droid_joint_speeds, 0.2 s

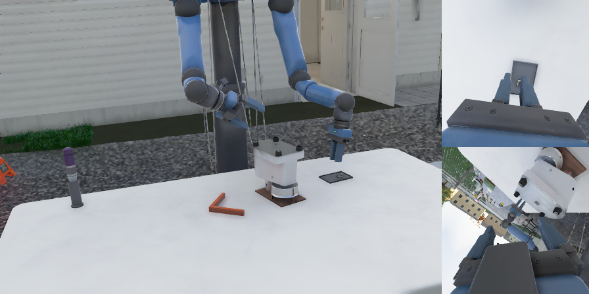R joints 10 37 62 61 -104 39, 636 -123 1091, -2 86 -50, -59 -42 -69, 94. L joints 9 18 70 11 -87 86, 553 246 859, 6 -19 -98, -99 -10 -5, 23. Torso joints 793. Base. Camera 2085 -599 1480, -92 23 -31, 26 96 -6

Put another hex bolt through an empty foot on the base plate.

[0.00, 0.00, 0.01, 0.00, 0.00, 0.00, 0.00, -0.02, 0.03, -0.38, -0.57, 0.26, -0.18, 0.76, 0.000, 0.000, 0.000, 0.00]
